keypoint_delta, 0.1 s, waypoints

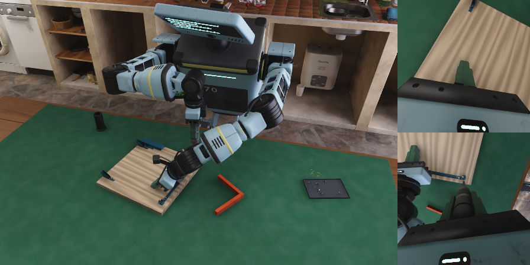R -26 705 934, -1 100 0, 10 0 99, 35. L -176 859 810, -65 74 19, 28 0 96, 0. Base. Camera 889, -1 60 80, 100 1 0

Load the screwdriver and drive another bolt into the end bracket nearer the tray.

R500498499500501510499501490 L500503500501500504499500496 B500500500
